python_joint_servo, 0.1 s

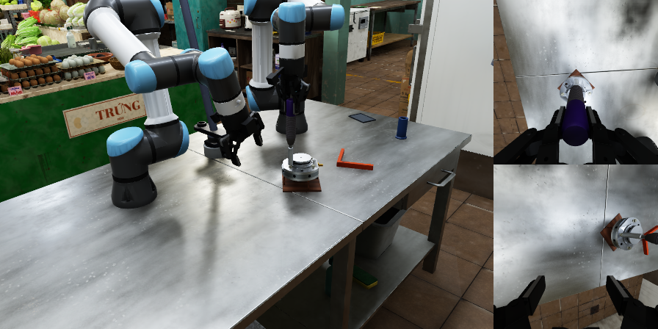R joints -9 -12 119 104 70 -9, 463 -264 231, -1 34 -94, 1 94 34, 85. L joints 37 9 88 97 90 124, 422 -26 296, 0 0 -100, -100 6 0, 31. Camera 1184 -959 673, -65 62 -43, 70 71 -4
right.servo_j([-0.156, -0.204, 2.077, 1.816, 1.225, -0.161])
right.gripper.move(0.085)
left.servo_j([0.654, 0.163, 1.528, 1.695, 1.574, 2.163])
left.gripper.move(0.031)

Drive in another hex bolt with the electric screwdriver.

left.servo_j([0.654, 0.161, 1.528, 1.695, 1.573, 2.163])
left.gripper.move(0.000)
